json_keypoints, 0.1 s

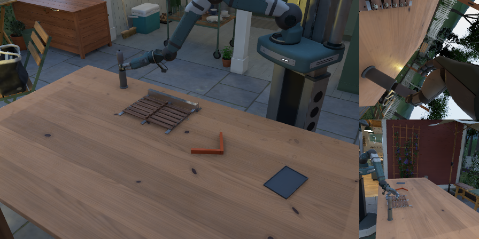R 638 -489 162, 22 -92 -32, 97 23 0, 70, tips 15 4 124, 21 89 125, 4 89 125. Base. Camera 1239 1015 880, -43 -71 -55, -85 52 -1
{"arm": {"points": [611.0, -378.1, 199.7, 594.2, -499.3, 161.7, 681.4, -478.2, 162.0], "thumb": [15.1, 4.4, 124.2], "index": [21.0, 89.2, 125.4], "middle": [4.4, 89.2, 125.4]}, "base": [0.0, 0.0, 0.000]}

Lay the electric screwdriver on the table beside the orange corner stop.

{"arm": {"points": [616.1, -395.4, 193.6, 597.2, -516.3, 155.6, 684.8, -496.8, 155.8], "thumb": [15.4, 4.7, 123.9], "index": [21.0, 89.4, 125.4], "middle": [4.4, 89.4, 125.4]}}
